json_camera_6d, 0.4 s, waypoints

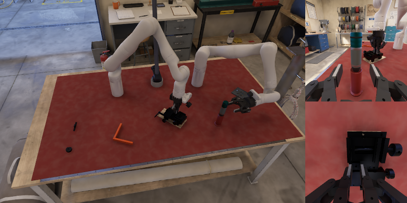R 163 55 1364, 0 70 72, -59 58 -56, 16. L 523 35 1297, -94 24 -24, -34 -67 66, 58. Camera 1093, 0 -70 -71
{"right": {"position": [0.163, 0.055, 1.364], "rotation": [0.811, 0.422, -0.405, -0.585, 0.582, -0.565], "gripper": 0.016}, "left": {"position": [0.523, 0.035, 1.297], "rotation": [-0.002, -0.701, -0.713, -0.342, -0.670, 0.659], "gripper": 0.058}}

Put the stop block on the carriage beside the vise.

{"right": {"position": [0.163, 0.060, 1.368], "rotation": [0.811, 0.421, -0.406, -0.585, 0.582, -0.565], "gripper": 0.000}, "left": {"position": [0.523, 0.035, 1.297], "rotation": [-0.002, -0.701, -0.713, -0.342, -0.670, 0.659], "gripper": 0.058}}
